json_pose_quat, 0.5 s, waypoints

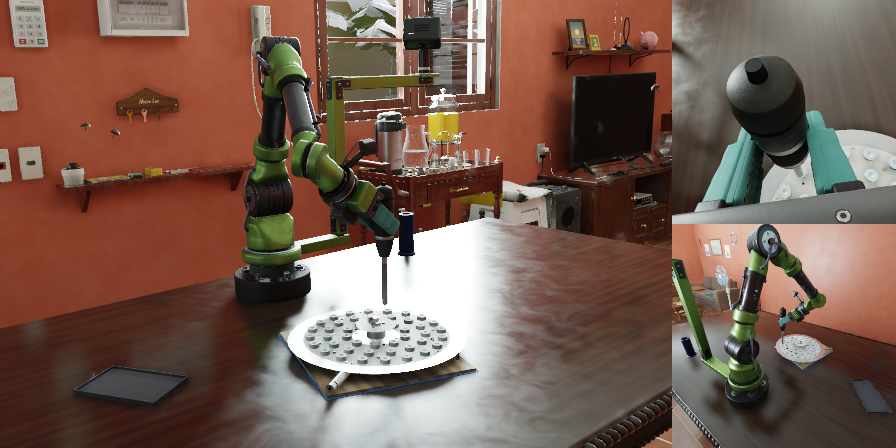R 324 43 955, -6 78 -63, 100 8 1, 36. Camera 1256 -786 1228, -77 60 -21, 62 79 -3
{"arm": {"position": [0.324, 0.043, 0.955], "rotation": [0.314, -0.609, -0.666, -0.296], "gripper": 0.036}}

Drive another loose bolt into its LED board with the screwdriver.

{"arm": {"position": [0.327, 0.043, 0.955], "rotation": [0.315, -0.610, -0.664, -0.297], "gripper": 0.027}}
